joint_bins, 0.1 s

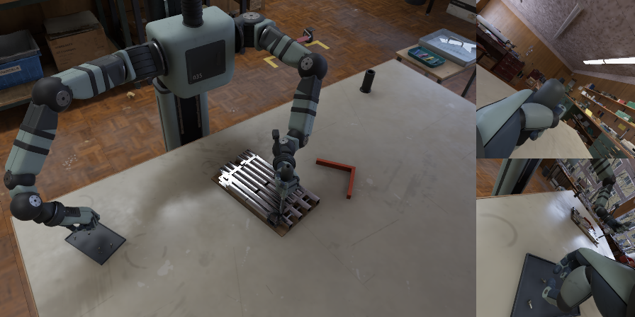R joints 127 60 -25 64 -42 -70 -108, 357 -535 28, 0 0 -100, 12 99 0, 4, tips 15 27 90, 15 51 91, 5 36 62, -9 34 55. L joints 93 10 39 79 -52 36 7, 628 -85 191, 26 -96 11, -96 -27 -10, 0, tips 31 -55 86, 16 -28 62, 5 -27 61, -7 -24 58. Torso joints 644. Base. Camera 1101 -506 939, -59 38 -71, 54 84 1

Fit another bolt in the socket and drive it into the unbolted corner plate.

128 128 128 128 128 128 128 12 128 128 128 128 128 128 128 128 128 128 128 128 127 128 128 128 127 128 128 0 128 128 128 128 128 128 128 128 128 128 128 128 128 128 128 128
